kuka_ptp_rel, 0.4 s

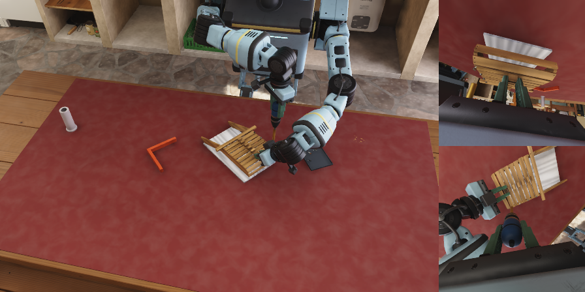R joints 140 -8 -100 61 -64 89 -63, 514 93 288, 0 0 -100, -77 -64 0, 36. L joints 108 14 -93 47 -49 86 -102, 566 50 102, -45 -55 -71, 77 -64 0, 17. Torso joints 395. Base. Camera 1561 153 1241, -65 -17 -74, -22 97 -3

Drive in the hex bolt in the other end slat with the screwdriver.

R: PTP_REL {A1 -0.22, A2 -0.21, A3 -0.07, A4 0.42, A5 -0.14, A6 -0.40, A7 0.55}
R: GRIP(26.4)
L: GRIP(9.7)
